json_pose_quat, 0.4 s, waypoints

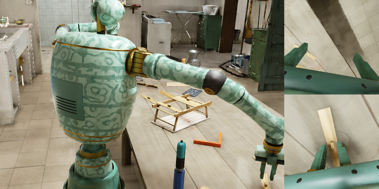R 161 -774 805, 1 1 -100, 33 -95 0, 26. L 495 278 1057, 0 0 -100, 0 100 0, 110. Base. Camera -985 -934 1507, 78 52 -34, 56 -83 2
{"right": {"position": [0.161, -0.774, 0.805], "rotation": [0.002, -0.986, -0.165, -0.004], "gripper": 0.026}, "left": {"position": [0.495, 0.278, 1.057], "rotation": [0.001, -0.002, 1.000, -0.001], "gripper": 0.110}, "base": [0.000, 0.000, 0.000]}

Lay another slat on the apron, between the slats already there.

{"right": {"position": [0.155, -0.777, 0.782], "rotation": [0.000, -0.986, -0.165, -0.004]}}
